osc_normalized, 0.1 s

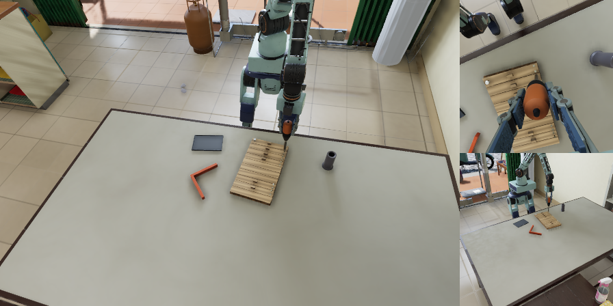R 427 125 174, 0 1 -100, 15 99 1, 37. Base. Camera 1201 130 1025, -57 -20 -80, -23 97 -8

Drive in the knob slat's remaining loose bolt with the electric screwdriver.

[-0.018, 0.000, -0.006, 0.000, 0.000, 0.000, 0.61, 0.000, 0.000, 0.000]
